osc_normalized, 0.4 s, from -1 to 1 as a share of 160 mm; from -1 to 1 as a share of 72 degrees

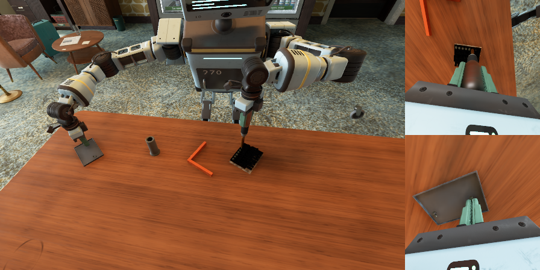R 465 -658 19, 0 0 -100, -76 -65 -1, 3. L 453 103 198, 0 0 -100, -79 61 0, 34. Base. Camera 997 17 717, -66 -11 -74, -10 99 -5

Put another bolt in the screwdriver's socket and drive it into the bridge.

[0.011, 0.177, 0.299, 0.013, 0.003, 0.044, 1.00, 0.000, 0.005, -0.044, 0.000, 0.000, 0.000, 1.00, 0.000, 0.000, 0.000]
